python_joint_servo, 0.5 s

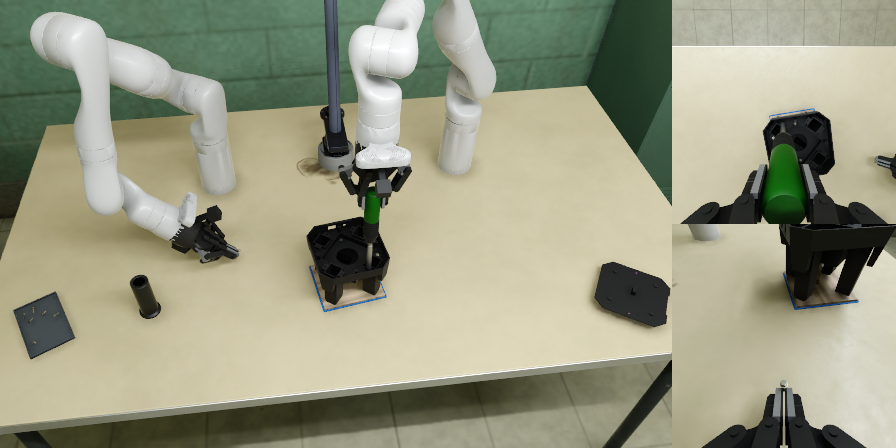R joints -33 45 -1 125 129 -51 -11, 358 -295 58, 0 71 -70, 100 -1 0, 2. L joints 51 33 31 61 -17 90 -24, 494 16 328, 0 -1 -100, 0 -100 1, 31. Camera 1292 -143 1121, -68 7 -73, 12 99 -1
right.servo_j([-0.571, 0.786, -0.017, 2.189, 2.256, -0.882, -0.197])
right.gripper.move(0.002)
left.servo_j([0.891, 0.575, 0.544, 1.061, -0.296, 1.574, -0.418])
left.gripper.move(0.031)

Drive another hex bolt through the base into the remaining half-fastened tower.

right.gripper.move(0.000)
left.servo_j([0.894, 0.575, 0.553, 1.056, -0.300, 1.580, -0.459])
left.gripper.move(0.021)
